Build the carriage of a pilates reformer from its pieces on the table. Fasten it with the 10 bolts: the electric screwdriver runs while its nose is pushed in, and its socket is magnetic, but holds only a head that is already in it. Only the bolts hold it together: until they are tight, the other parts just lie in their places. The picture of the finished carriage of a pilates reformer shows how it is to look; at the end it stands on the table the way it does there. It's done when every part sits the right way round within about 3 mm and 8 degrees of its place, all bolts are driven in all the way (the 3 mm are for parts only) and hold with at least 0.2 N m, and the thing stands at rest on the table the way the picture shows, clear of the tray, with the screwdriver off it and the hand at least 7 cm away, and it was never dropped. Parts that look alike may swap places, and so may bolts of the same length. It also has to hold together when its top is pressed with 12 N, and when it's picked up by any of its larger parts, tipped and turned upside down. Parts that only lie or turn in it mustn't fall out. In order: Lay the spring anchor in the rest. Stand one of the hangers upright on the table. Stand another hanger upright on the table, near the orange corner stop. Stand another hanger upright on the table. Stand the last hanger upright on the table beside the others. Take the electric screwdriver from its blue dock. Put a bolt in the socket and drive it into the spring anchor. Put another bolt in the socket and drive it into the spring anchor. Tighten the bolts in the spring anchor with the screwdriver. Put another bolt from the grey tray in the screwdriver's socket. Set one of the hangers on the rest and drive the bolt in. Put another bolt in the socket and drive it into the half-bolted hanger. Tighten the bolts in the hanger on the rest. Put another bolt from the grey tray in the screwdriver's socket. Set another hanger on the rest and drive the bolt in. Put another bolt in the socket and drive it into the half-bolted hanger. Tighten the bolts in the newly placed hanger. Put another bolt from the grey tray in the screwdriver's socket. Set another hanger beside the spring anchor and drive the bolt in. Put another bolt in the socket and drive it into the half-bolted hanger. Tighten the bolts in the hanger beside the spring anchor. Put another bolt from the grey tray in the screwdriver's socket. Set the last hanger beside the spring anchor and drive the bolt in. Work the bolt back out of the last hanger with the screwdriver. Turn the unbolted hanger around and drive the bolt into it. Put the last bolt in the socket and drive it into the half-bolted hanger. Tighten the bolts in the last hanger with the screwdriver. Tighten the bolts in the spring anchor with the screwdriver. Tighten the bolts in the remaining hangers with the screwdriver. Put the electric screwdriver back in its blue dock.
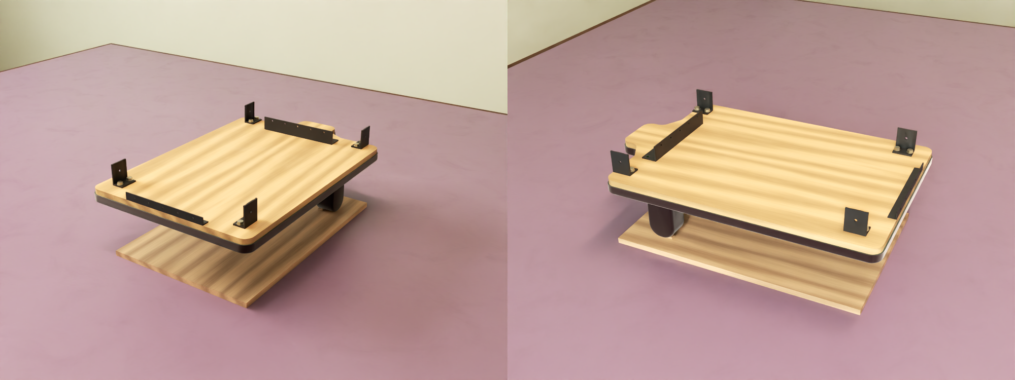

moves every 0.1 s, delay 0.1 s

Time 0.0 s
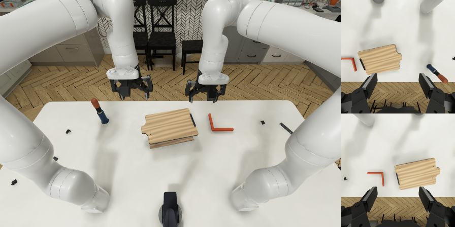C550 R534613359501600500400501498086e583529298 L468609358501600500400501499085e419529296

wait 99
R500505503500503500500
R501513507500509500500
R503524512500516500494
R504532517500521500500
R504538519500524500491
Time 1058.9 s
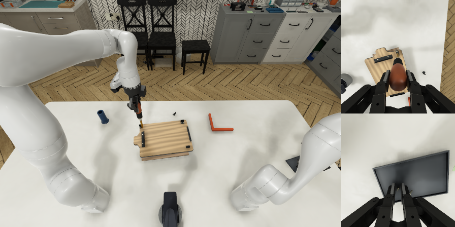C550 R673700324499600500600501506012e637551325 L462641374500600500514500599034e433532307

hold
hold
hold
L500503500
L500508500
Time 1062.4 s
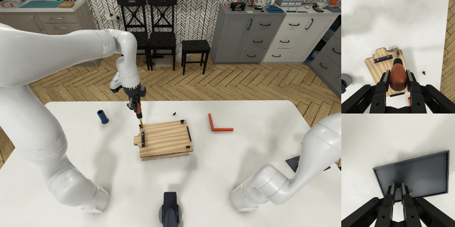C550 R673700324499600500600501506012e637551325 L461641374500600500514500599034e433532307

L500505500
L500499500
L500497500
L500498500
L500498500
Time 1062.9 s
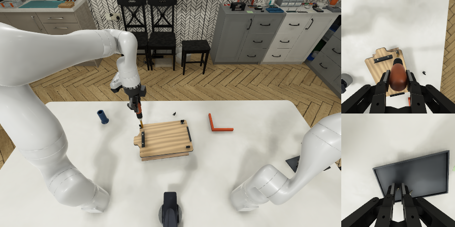C550 R673700324499600500600501506012e637551325 L461641374500600500514500599034e433532307

L500498500
hold
hold
hold
hold
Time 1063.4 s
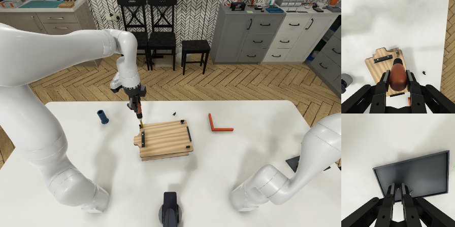C550 R673700324499600500600501506012e637551325 L461641374500600500514500599034e433532307

hold
hold
hold
hold
hold
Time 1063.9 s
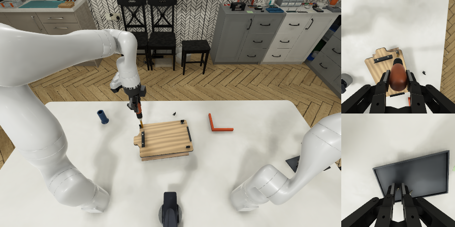C550 R673700324499600500600501506012e637551325 L461641374500600500514500599034e433532307

hold
hold
hold
hold
hold
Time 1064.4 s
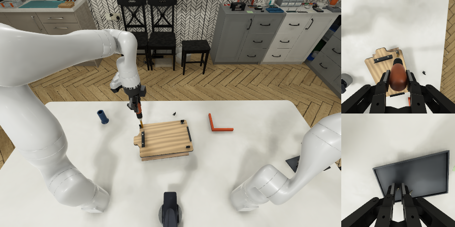C550 R673700324499600500600501506012e637551325 L461641374500600500514500599034e433532307

hold
hold
hold
hold
hold
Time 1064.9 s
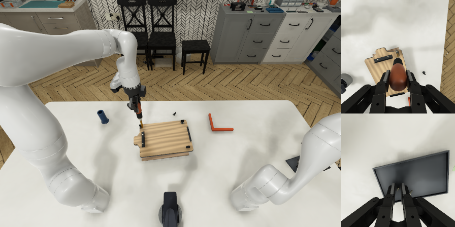C550 R673700324499600500600501506012e637551325 L461641374500600500514500599034e433532307

hold
hold
L500502500
L500507500
L500508500
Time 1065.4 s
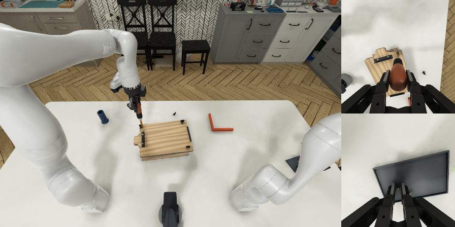C550 R673700324499600500600501506012e637551325 L461641374500600500514500599034e433532307

L500502499
L500497499
L500498500
L499498500
hold
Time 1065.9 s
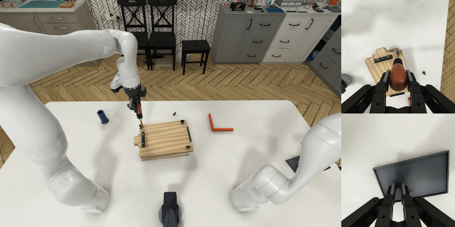C550 R673700324499600500600501506012e637551325 L462641374500600500514500599034e433532307

hold
hold
hold
hold
hold
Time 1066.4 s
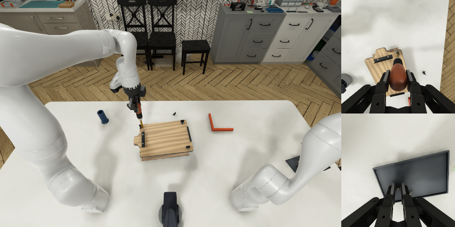C550 R673700324499600500600501506012e637551325 L461641374501600500514500599034e433531307

hold
hold
hold
hold
hold
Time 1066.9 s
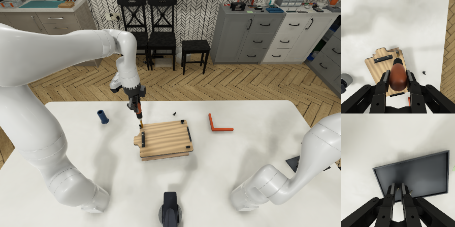C550 R673700324499600500600501506012e637551325 L461641374501600500514500599034e433531307

hold
hold
hold
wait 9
L500504500
L500509500
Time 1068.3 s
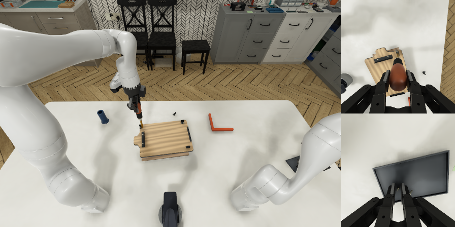C550 R673700324499600500600501506012e637551325 L461641374501600500514500599034e433531307

L500507500
L500499500
L500498500
L499499500
hold
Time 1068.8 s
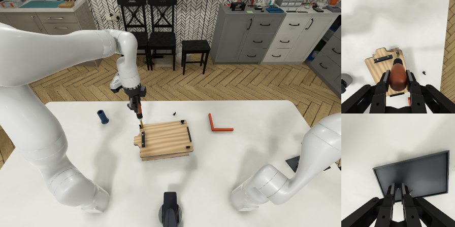C550 R673700324499600500600501506012e637551325 L461641374500600500514500599034e433532307

hold
hold
hold
hold
hold
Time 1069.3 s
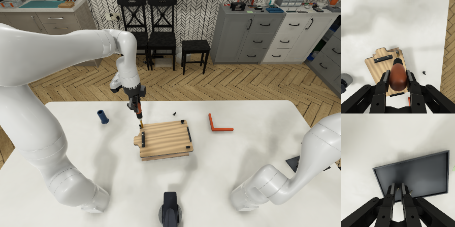C550 R673700324499600500600501506012e637551325 L461641374501600500514500599034e433532307

hold
hold
hold
hold
hold
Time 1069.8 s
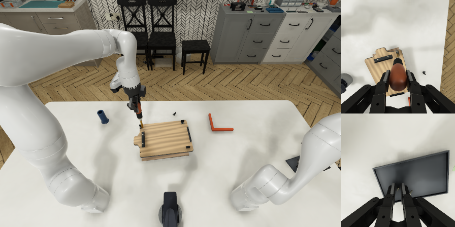C550 R673700324499600500600501506012e637551325 L461641374501600500514500599034e433532307

hold
hold
hold
hold
hold
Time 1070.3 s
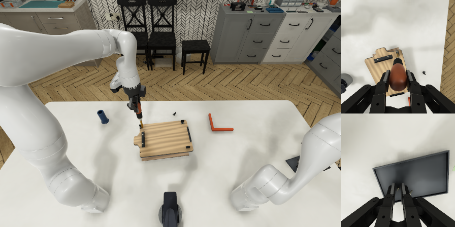C550 R673700324499600500600501506012e637551325 L461641374500600500514500599034e433532307

hold
hold
hold
hold
hold
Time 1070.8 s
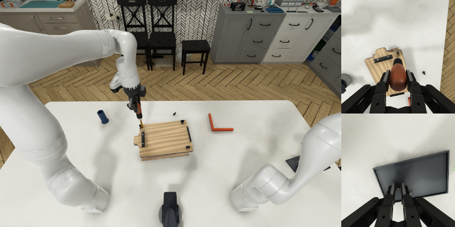C550 R673700324499600500600501506012e637551325 L461641374500600500514500599034e433532307

hold
hold
hold
L500504500
L501509500
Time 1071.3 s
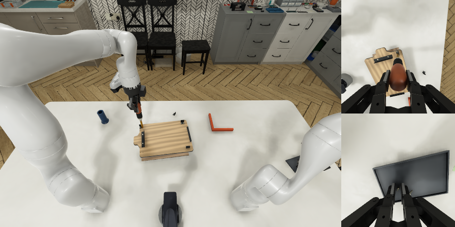C550 R673700324499600500600501506012e637551325 L461641374500600500514500599034e433532307

L501507500
L500499500
L499496500
L499497500
L500497500
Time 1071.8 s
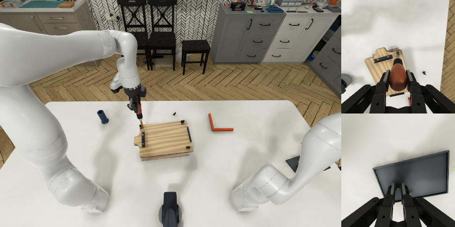C550 R673700324499600500600501506012e637551325 L462641374500600500514500599034e433532307

hold
hold
hold
hold
hold
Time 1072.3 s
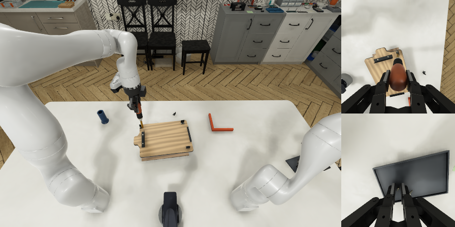C550 R673700324499600500600501506012e637551325 L462641374500600500514500599034e433532307

hold
hold
hold
hold
hold
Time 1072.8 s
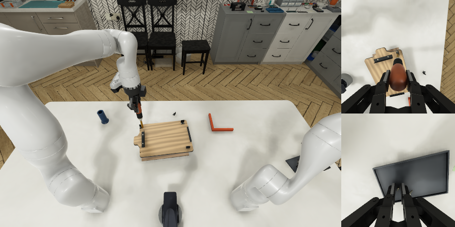C550 R673700324499600500600501506012e637551325 L462641374500600500514500599034e433532307

hold
hold
hold
hold
hold
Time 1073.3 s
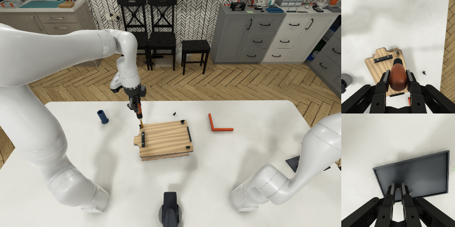C550 R673700324499600500600501506012e637551325 L462641374500600500514500599034e433532307

hold
hold
hold
hold
hold
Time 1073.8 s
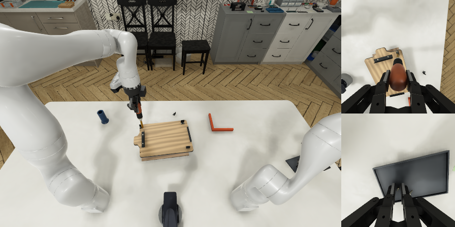C550 R673700324499600500600501506012e637551325 L462641374500600500514500599034e433531307

hold
hold
hold
hold
hold
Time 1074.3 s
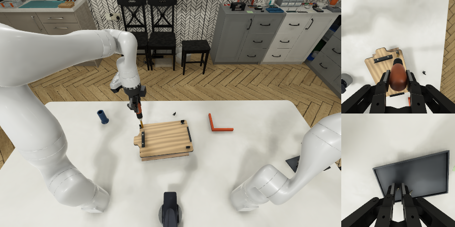C550 R673700324499600500600501506012e637551325 L462641374500600500514500599034e433532307

hold
hold
hold
hold
hold
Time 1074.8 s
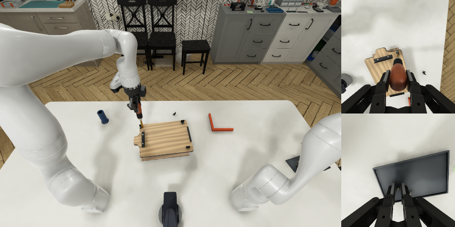C550 R673700324499600500600501506012e637551325 L462641374500600500514500599034e433532307

hold
hold
hold
hold
hold
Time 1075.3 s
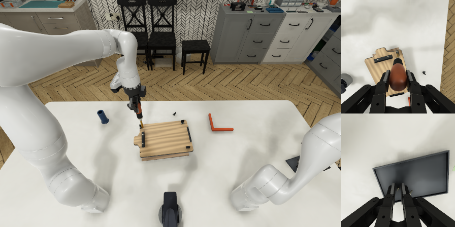C550 R673700324499600500600501506012e637551325 L462641374500600500514500599034e433532307

hold
hold
hold
R500499498500502500500
R500495493500509500500e494498503 L500499500500498500500
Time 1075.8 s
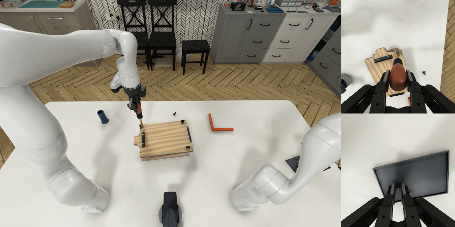C550 R673700324499600500600501506012e637551325 L462641374500600500514500599034e433532307

R499493490500514500497 L500499500500496500500
R499497492500511500500 L500498500500495500500
R499502494500507500500 L500497500
R500504497 L500496500500501500500
R500504499 L501495500500503500500
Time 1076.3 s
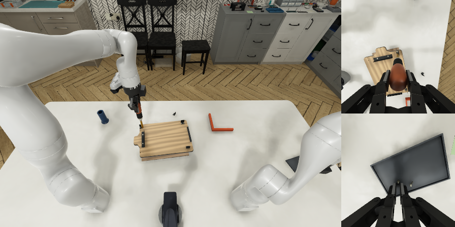C550 R672699320499600500599501488008e635550325 L462640374500600500509500600034e433532307

R500504500 L500495500500500500500
R500503500 L500497499500497500500
R500502500 L500498500500497500500
hold
hold
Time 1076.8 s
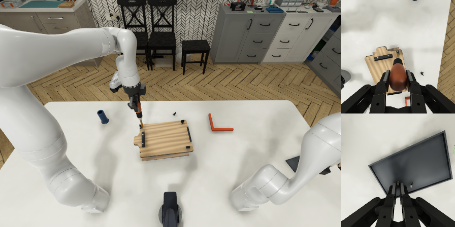C550 R673700320499600500599501488008e636551325 L462639374500600500508500600034e433531306

L500499500
hold
hold
hold
hold
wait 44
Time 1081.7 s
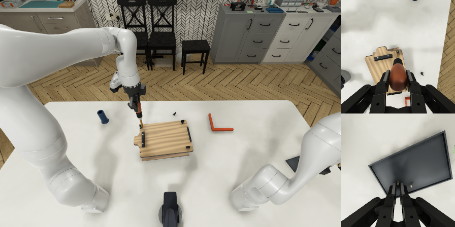C550 R673700320499600500599501488008e636551325 L462639374500600500508500600034e433531306

hold
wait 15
R500501500500500500495
L497498499
R499501501500500500495 L493498498
L491499499
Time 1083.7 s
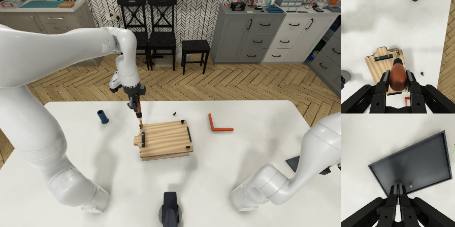C550 R673700320499600500599501488002e636551325 L461639373500600500508500600034e432531306

L493501500
R500501500 L496501500
R500500500 L499501500
R500497500
R500492500 L500500501
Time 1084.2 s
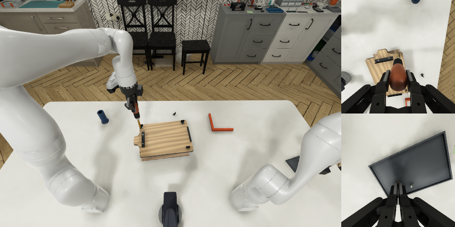C550 R672700320499600500599501488002e636551325 L458639373500600500507500600034e431531305

R501489500
R500490499 L499500500
R500494499
R500497500 L500500499
hold
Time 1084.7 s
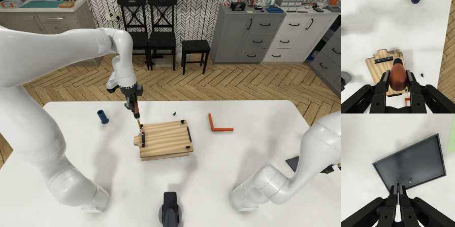C550 R672696320499600500599501488002e633549324 L458639373501600500508500600034e431531305

hold
L500501500
hold
hold
hold
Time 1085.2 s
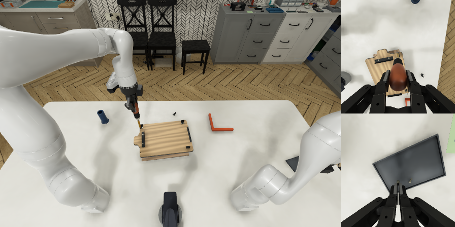C550 R672696320499600500599501488002e633549325 L458639373500600500508500600034e431531305

hold
hold
hold
hold
hold
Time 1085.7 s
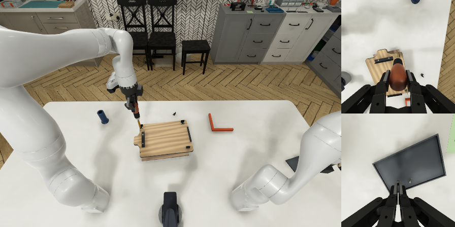C550 R672696320499600500599501488002e633549325 L458639373500600500508500600034e431531305

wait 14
L500504500
L500509500
L499511500
hold
L499506500
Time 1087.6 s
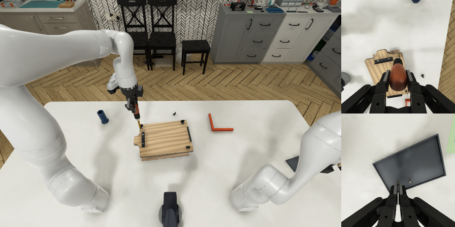C550 R672696320499600500599501488002e633549325 L458641374500600500508500600034e432531306

L499506499
L499507499
hold
L500507499
L500507499
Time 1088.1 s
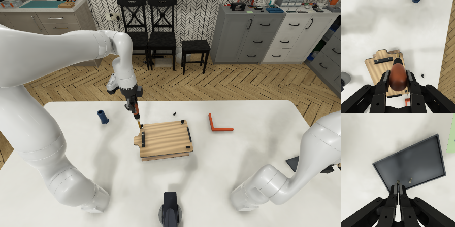C550 R672696320499600500599501488002e633549325 L458641374501600500507500600034e432531306

L500504499
L499499499
L499497499
L499498499
hold
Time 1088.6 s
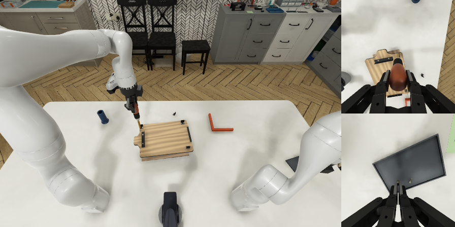C550 R672696320499600500599501488002e633549325 L458640373501600500507500600034e431531305

hold
L500499500
hold
hold
hold
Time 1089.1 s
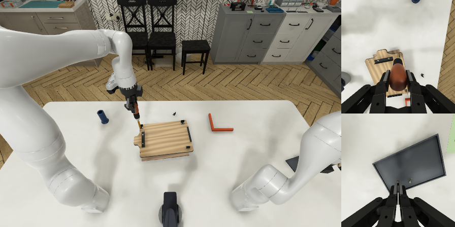C550 R672696320499600500599501488002e633549325 L458640373501600501508499600034e431531305

hold
hold
hold
hold
hold
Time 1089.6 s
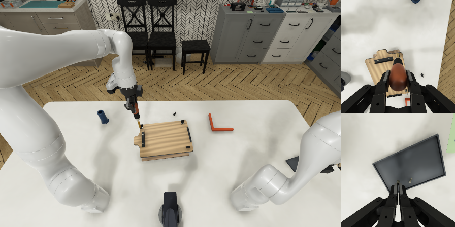C550 R672696320499600500599501488002e633549325 L458640373501600501508499600034e431531305

hold
hold
hold
hold
hold
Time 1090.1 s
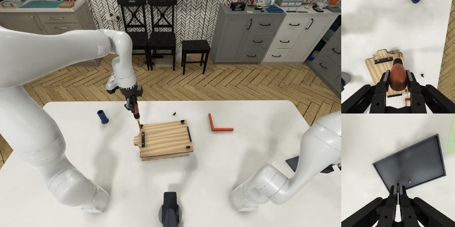C550 R672696320499600500599501488002e633549325 L458640373501600501508499600034e431531305

hold
hold
hold
hold
hold
